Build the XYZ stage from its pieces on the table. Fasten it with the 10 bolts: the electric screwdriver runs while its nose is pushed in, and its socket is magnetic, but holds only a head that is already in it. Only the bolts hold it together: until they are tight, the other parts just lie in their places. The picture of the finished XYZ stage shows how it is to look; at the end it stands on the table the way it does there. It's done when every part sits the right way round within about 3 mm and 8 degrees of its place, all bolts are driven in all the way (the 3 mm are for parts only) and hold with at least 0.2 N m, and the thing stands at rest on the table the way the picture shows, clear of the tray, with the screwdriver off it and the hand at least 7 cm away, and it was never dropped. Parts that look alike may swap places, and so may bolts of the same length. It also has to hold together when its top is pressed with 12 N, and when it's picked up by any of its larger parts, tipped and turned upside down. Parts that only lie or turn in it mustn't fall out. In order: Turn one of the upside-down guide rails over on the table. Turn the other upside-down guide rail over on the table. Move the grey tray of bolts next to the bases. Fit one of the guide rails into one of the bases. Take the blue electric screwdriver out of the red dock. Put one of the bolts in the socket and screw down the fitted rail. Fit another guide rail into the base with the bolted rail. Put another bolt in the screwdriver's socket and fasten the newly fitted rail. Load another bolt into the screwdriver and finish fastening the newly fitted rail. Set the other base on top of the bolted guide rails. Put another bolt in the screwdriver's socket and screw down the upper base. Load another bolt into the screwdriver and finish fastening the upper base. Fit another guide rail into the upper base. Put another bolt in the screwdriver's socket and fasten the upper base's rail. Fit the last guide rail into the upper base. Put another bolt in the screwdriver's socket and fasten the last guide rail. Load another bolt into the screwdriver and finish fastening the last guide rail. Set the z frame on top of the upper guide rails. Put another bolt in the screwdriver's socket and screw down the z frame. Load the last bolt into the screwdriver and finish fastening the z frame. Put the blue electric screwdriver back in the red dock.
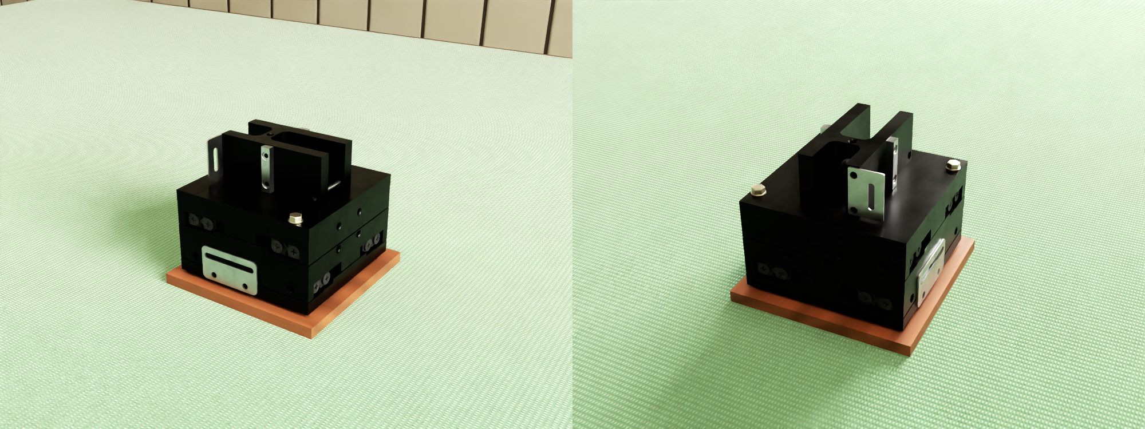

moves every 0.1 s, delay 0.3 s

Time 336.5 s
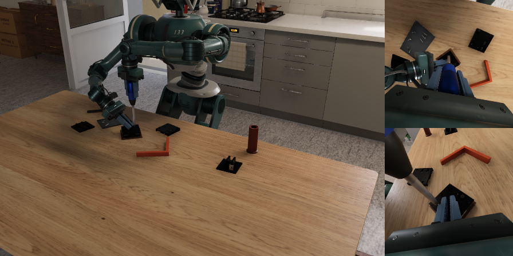C527 R430690627572561468459501409008e375655720 L433655636503600498584497446035e500594602

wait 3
L500501500
L500503500
L500505500500501500500
L500506500
L500506500500501500500
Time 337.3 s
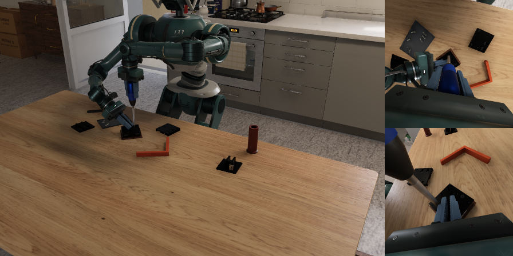C527 R430690627572561468459501409008e375655720 L433656636503600498584497446035e500595602

L500507500
L500505500500501500500
L500504500
L500504500
